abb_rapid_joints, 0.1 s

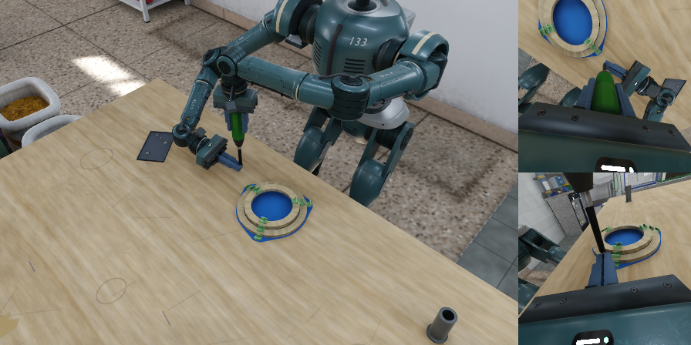R joints 46 42 -66 72 -37 74 -104, 438 -108 825, -25 94 -22, 97 26 0, 2. L joints 100 -3 -90 76 -80 92 -73, 436 -95 988, 1 0 -100, 48 -88 1, 33. Torso joints 354. Base. Camera 1043 619 1759, -48 -51 -72, -70 71 -3
T_ROB_R: MoveAbsJ [45.7,41.8,-65.9,72.5,-37.4,74.3,-103.9], vmax, fine, tool0;
T_ROB_R: g_MoveTo 1.7;
T_ROB_L: MoveAbsJ [100.2,-2.6,-90.3,75.5,-80.2,91.6,-73.2], vmax, fine, tool0;
T_ROB_L: g_MoveTo 33.5;
Set_torso [353.6];
Set_base [0.0,0.0,0.0];

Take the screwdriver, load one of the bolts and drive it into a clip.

T_ROB_R: MoveAbsJ [45.7,41.8,-65.8,72.5,-37.3,74.3,-103.9], vmax, fine, tool0;
T_ROB_R: g_MoveTo 0.0;
T_ROB_L: MoveAbsJ [100.6,-2.7,-90.8,75.3,-79.7,91.3,-61.0], vmax, fine, tool0;
T_ROB_L: g_MoveTo 0.0;
